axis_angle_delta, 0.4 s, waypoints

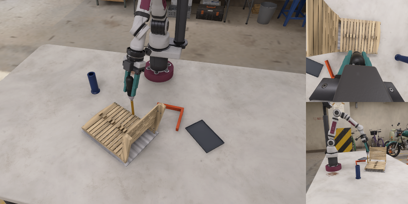R 383 -44 188, 27 -15 -95, -46 -89 1, 31. Camera 993 191 765, -69 -16 -70, -22 98 -1

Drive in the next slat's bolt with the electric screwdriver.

position: 0.0 0.0 -0.9; gripper: 0.0
